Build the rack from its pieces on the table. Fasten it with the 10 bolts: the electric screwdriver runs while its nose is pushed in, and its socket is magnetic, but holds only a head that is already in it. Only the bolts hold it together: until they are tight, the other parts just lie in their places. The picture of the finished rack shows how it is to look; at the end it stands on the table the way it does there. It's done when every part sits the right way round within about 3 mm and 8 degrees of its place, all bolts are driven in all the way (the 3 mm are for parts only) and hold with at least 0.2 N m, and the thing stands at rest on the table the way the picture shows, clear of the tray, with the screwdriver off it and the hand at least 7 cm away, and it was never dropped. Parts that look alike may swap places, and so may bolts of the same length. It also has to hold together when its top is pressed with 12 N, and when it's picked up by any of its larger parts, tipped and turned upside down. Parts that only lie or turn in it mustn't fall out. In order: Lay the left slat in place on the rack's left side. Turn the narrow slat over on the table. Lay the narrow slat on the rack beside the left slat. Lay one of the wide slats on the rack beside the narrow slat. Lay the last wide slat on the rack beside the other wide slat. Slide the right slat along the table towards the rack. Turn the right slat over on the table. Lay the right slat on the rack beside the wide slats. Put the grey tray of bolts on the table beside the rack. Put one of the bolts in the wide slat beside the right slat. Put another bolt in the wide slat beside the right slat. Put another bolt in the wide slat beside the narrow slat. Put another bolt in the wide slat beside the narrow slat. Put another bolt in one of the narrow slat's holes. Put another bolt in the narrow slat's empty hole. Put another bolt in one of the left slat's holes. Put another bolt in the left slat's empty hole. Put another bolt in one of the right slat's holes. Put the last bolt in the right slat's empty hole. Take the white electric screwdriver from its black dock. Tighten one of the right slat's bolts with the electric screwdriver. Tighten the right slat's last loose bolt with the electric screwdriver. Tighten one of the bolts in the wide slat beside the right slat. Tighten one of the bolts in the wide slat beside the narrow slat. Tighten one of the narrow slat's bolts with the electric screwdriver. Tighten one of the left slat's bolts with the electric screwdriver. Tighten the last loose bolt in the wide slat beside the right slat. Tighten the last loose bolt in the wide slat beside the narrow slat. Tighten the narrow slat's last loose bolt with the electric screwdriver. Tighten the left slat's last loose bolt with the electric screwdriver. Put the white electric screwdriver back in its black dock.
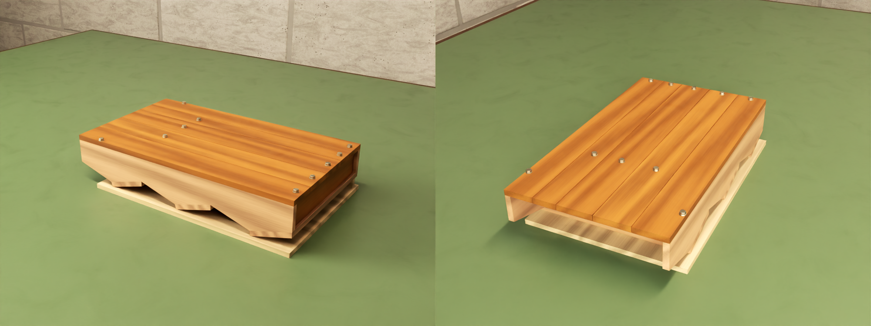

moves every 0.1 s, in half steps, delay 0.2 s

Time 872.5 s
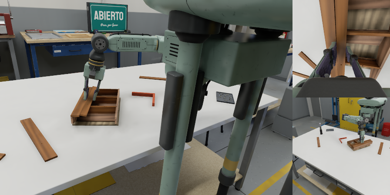C523 R441591464480598498598521508025e542535481

hold
R500496498
R498482498
R491470491500494500500
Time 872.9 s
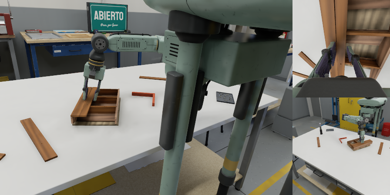C523 R441591464480598498598521508032e542535481

R476466474502484498500
R458474454504476496522
R441492437504470496500e420486499
R432506424502466496500
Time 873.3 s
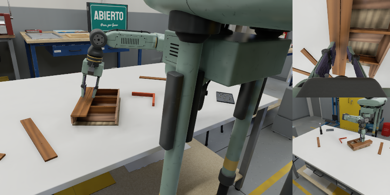C523 R438585460480598498597520515032e536532481

R433512422502464496500
R432512424504464496500e401498485
R428512423504464498500
R424514423504462498500
